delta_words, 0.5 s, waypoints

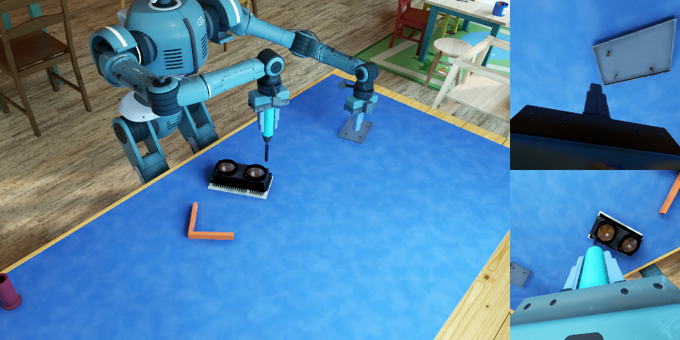R 51 829 1174, 0 100 -1, -90 0 -43, 34. L 378 983 1392, -3 100 -9, 84 7 53, 0. Base. Camera 1056, 1 65 76, 100 -2 0

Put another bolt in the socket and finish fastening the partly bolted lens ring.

R up 1 close 34 L right 34 down 38 away 19 tipaway 5 cw 12 tipright 2 B500500500
